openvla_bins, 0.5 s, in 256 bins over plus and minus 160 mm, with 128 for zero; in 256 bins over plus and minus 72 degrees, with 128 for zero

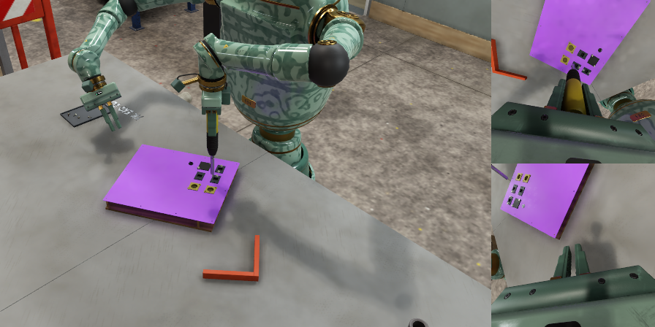R -395 -114 1542, 41 90 15, -89 43 -18, 9. L -86 -94 1315, -3 78 62, -2 -62 78, 30. Base. Camera 972, 4 -78 -63

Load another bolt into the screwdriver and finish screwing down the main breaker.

68 90 178 157 133 152 22 128 133 132 128 128 128 46 128 128 128
